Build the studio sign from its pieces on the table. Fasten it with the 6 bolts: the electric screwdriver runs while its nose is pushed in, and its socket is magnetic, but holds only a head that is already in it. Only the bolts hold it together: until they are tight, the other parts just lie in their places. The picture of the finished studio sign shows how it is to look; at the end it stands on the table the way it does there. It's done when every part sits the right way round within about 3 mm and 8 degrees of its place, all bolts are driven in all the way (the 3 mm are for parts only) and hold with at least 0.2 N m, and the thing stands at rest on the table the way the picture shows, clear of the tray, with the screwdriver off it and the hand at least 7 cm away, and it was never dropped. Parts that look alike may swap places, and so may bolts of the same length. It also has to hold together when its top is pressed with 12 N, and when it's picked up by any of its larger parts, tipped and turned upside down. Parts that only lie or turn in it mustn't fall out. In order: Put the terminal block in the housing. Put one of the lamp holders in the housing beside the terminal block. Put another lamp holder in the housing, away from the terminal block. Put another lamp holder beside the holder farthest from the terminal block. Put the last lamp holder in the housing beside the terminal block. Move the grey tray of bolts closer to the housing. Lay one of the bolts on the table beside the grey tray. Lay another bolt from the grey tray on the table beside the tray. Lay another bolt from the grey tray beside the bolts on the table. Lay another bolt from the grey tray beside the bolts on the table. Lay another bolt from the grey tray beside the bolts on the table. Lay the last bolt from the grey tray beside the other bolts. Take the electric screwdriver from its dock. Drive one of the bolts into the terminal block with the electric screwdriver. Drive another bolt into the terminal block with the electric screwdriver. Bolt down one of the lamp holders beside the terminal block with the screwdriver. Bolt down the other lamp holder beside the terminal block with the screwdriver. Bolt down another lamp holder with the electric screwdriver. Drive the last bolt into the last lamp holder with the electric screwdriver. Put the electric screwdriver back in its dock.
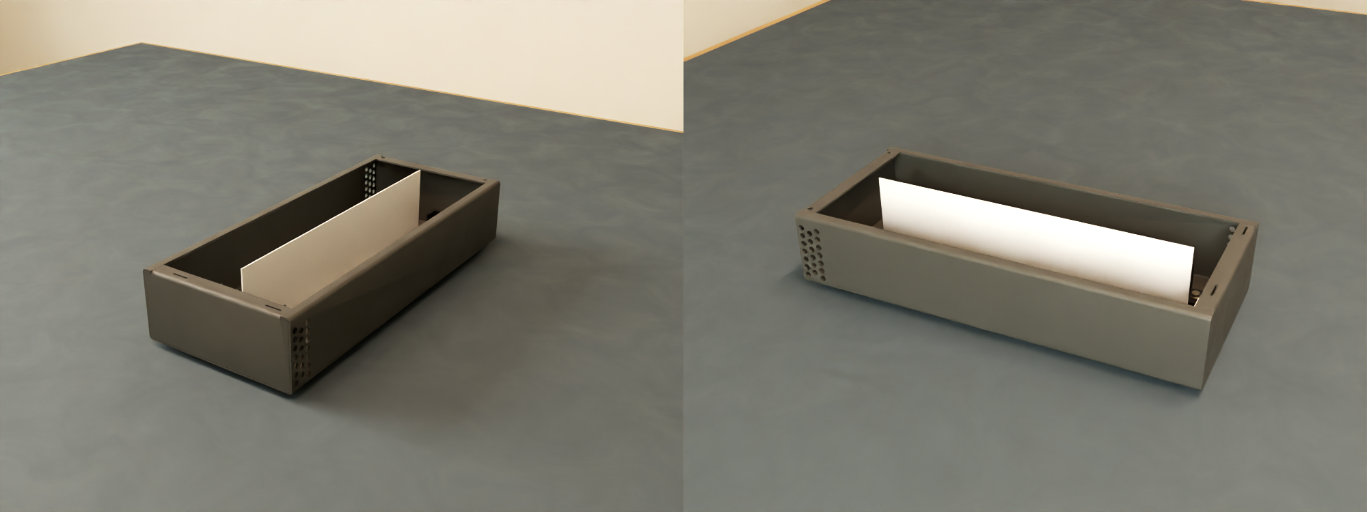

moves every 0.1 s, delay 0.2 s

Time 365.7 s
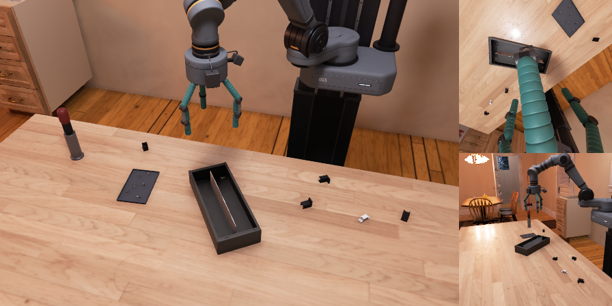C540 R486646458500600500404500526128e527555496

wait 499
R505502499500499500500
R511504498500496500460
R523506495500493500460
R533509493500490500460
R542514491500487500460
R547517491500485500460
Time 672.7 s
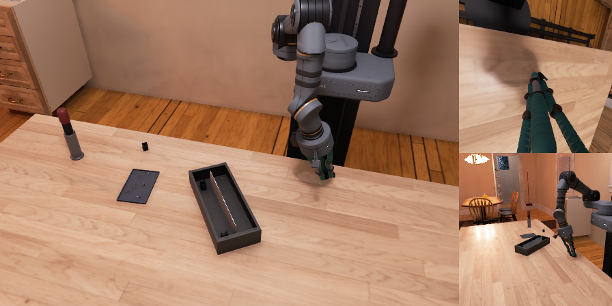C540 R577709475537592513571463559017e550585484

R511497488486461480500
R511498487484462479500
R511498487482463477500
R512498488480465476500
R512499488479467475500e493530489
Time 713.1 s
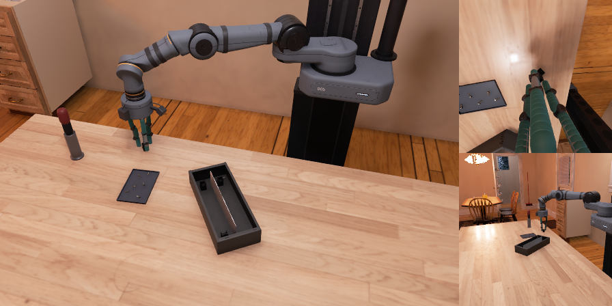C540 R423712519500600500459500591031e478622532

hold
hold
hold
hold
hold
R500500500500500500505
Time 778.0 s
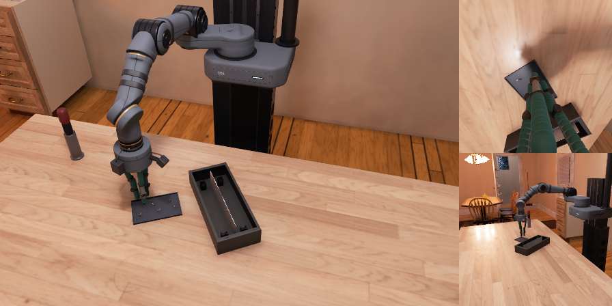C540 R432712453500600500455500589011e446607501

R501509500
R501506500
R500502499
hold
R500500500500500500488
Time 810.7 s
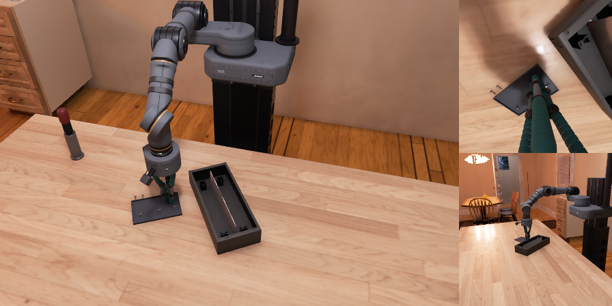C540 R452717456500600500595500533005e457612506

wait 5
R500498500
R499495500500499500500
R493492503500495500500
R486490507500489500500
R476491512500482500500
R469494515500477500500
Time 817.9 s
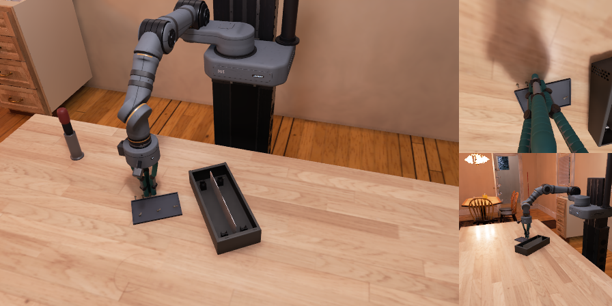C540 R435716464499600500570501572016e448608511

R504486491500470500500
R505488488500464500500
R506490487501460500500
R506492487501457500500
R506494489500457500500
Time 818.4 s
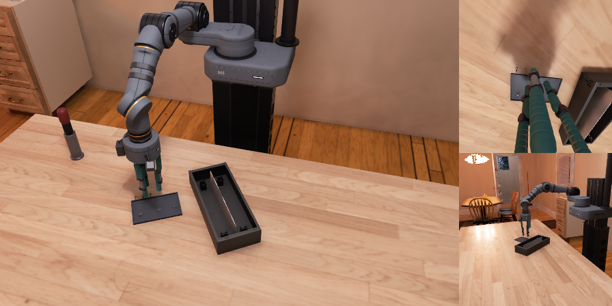C540 R438708459500600499526501597038e450603508

R505494489500457500500e503499492
R505495488500457500500
R506498487500457500500
R506499487500457500500
R506501488500458500500
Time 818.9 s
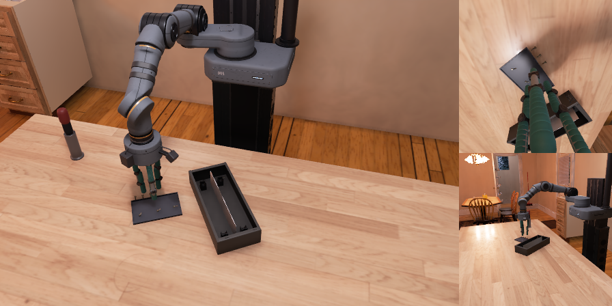C540 R441705453500600500449500586038e451602503

R505501488500459500500
R505502489500463500500
R504502491500470500500
R504502495500480500500
R502501497500488500500
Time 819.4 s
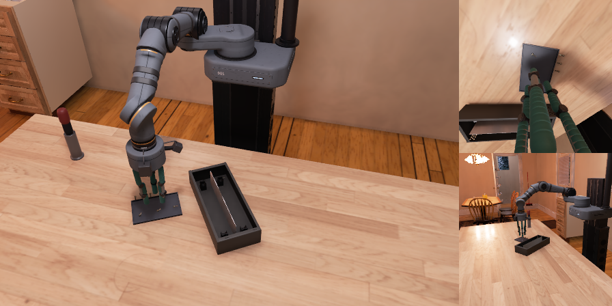C540 R444706447500600500404500529038e453602496

R501501499500494500500
hold
R500500500
hold
hold
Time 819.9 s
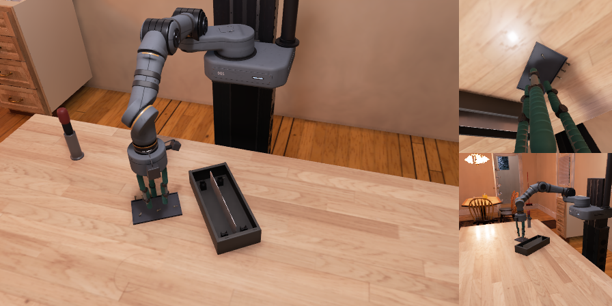C540 R444706446500600500401500513038e453603495

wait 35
R500501500
R500503500500501500474
R500507499
R500510499499501500500
R500513500499501500500
R499516501500501500500
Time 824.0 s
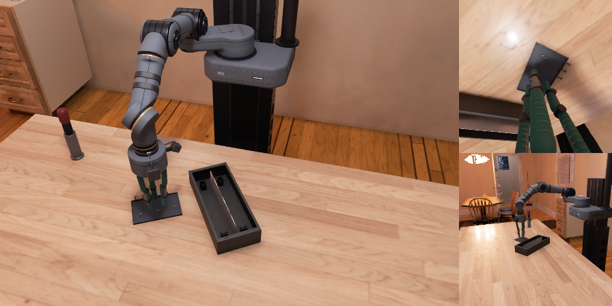C540 R444709445500600500401500515023e453604495

R499515500500501500500
R500513500
R500509500
R500506500
R500504500
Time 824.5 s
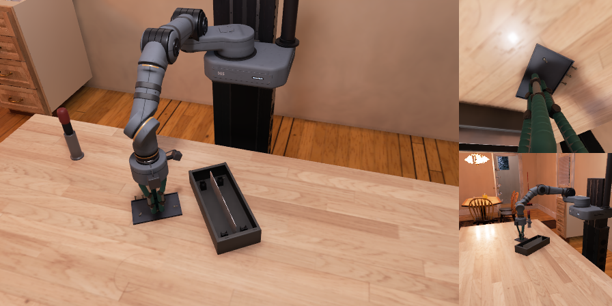C540 R444716446500600500401500516012e453609494

hold
R500500500
R500499500500500500488
hold
hold
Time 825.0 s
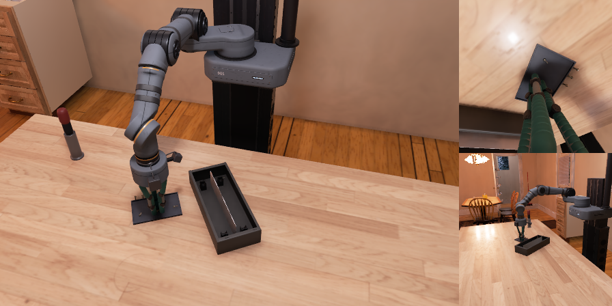C540 R444717446500600500401500516012e453610494

hold
hold
hold
hold
hold
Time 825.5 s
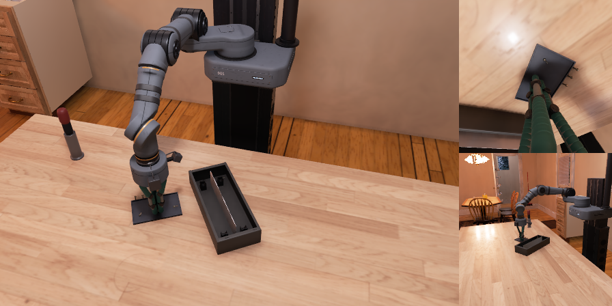C540 R444717446500600500401500516005e453610494

hold
hold
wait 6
R500498500500501500500
R500495500500502500500
R500491502500508500500
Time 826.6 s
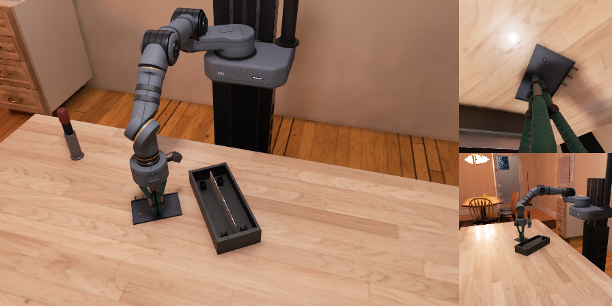C540 R444717446500600500401500517005e453610494

R500489505500515500500
R499488509500525500500
R498489511500534500500
R498492513501540500500e499494514
R497494514501542500500
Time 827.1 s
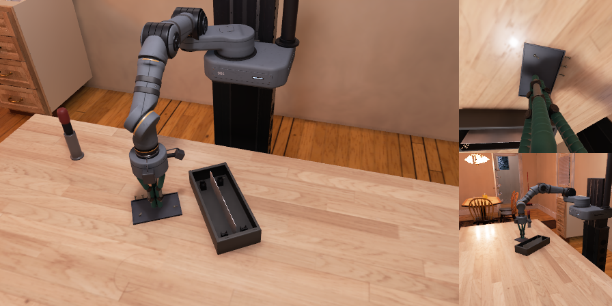C540 R444711449500600499414500550005e453604498

R497496514500543500500
R498497514500544500500
R498498514500544500500
R498500515500544500500
R499502515500544500500e499502514
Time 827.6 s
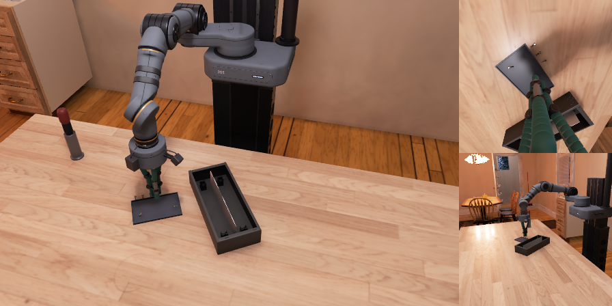C540 R442709456499600500476500597005e452602504

R499504515500544499500
R498505514500543499500
R498507512500540500500
R499510510501532500500
R499511508500523500500
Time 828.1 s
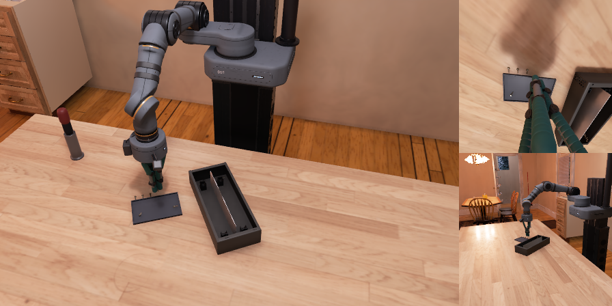C540 R441711464500600500553500585005e452603511

R499511504500513500500
R499511502500506500500
R499509500
R500506500
R500502500
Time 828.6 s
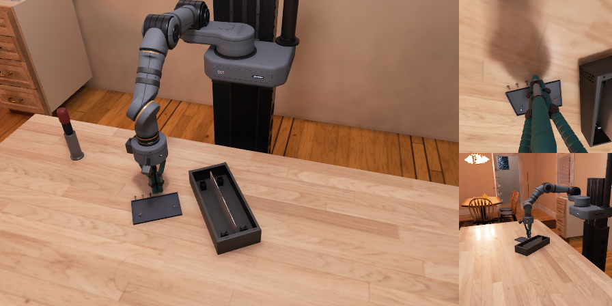C540 R441717466500600500571500570005e451606511

hold
hold
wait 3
R500500500500500500514
R500500500500500500505
hold
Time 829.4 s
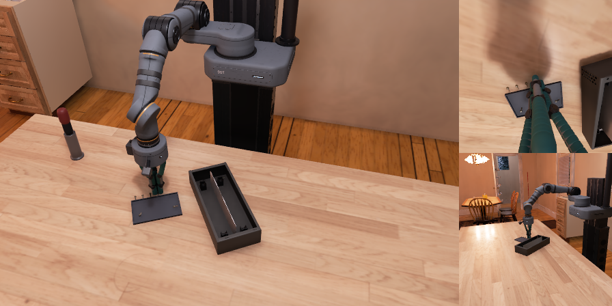C540 R441718466500600500571500570007e451607511

hold
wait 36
R500498500
R499495499500500500527
R498490495500497500500
R496486488500492500500
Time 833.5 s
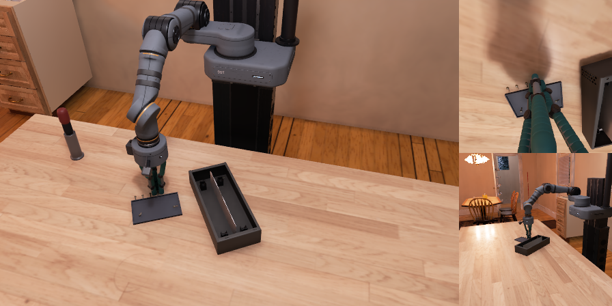C540 R441717466500600500571500570011e451606511

R491484477500484500500
R485484466500476500500
R482485460500472500500
R482488459500471501500
R486492466500476501500
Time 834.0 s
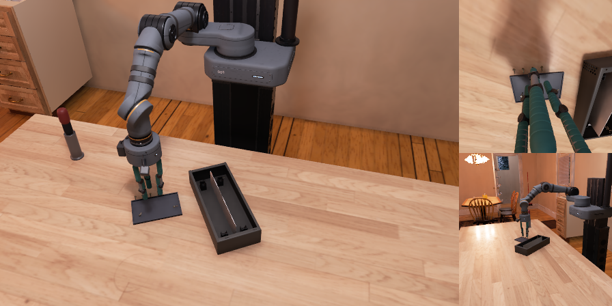C540 R436709455500600500549500587038e448605502

R492497477500483501500
R495499487499491500500
R498500495
hold
hold
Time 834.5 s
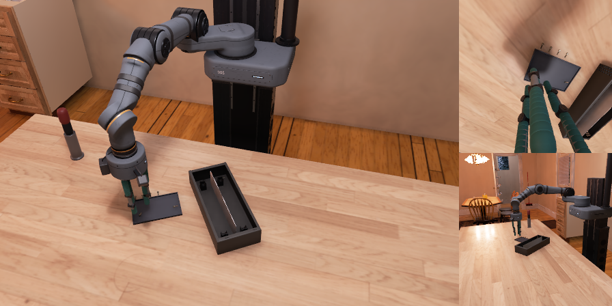C540 R431706441500600500519500598038e446608493

hold
hold
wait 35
R500501500
R500504499500499500474
R500507499
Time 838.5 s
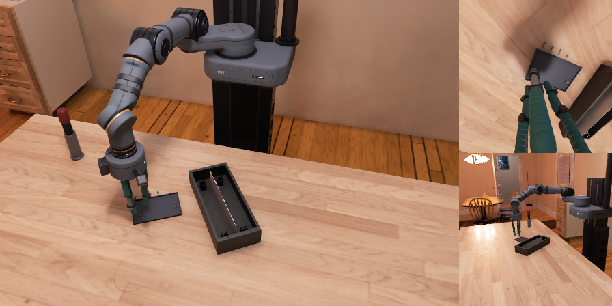C540 R431707441500600500519500598038e446608493

R500510499
R500513499
R501516499
R501515499
R501512500
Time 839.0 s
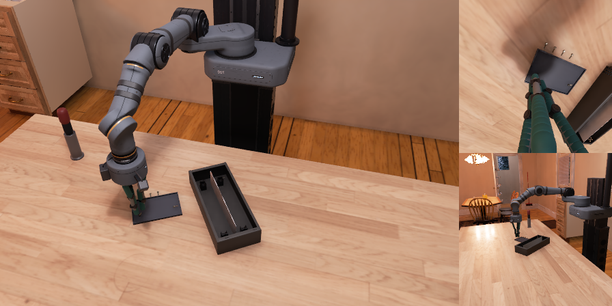C540 R431712441500600500518500598012e446612491

R500508500
R500506500
hold
hold
R500500499500500501488
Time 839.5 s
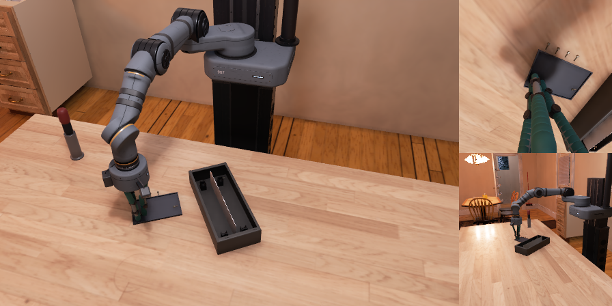C540 R431717441500600500518500598012e446615491

R500500500e501503502
R500500500500500500500
hold
R500501500
hold
